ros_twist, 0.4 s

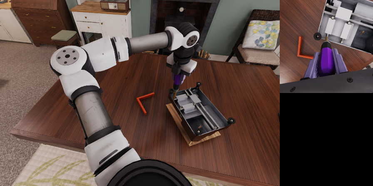R 730 -75 280, 13 -9 -99, -52 -85 0, 29. Base. Head 11 48. Camera 247 15 694, 66 13 -74, 19 -98 0

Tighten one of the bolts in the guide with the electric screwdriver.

twist: {linear: {x: 0.009, y: -0.007, z: -0.002}, angular: {x: 0.00, y: 0.00, z: 0.00}}
gripper: {position: 0.017}
cmd_vel: {linear: {x: 0.000, y: 0.000}, angular: {z: 0.000}}
head: {pan: 0.00, tilt: 0.00}
